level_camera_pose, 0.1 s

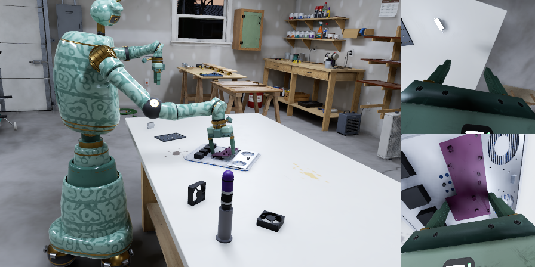R 123 525 1491, 18 98 -9, 89 -20 -40, 90. L -260 303 2118, 0 100 0, -31 0 95, 78. Base. Camera 557, 1 28 96, 100 -4 0
R531631623518598491589480460090 L435576780500600500469500595078 B500500500

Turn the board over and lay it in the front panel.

R530633623514599491590483460080
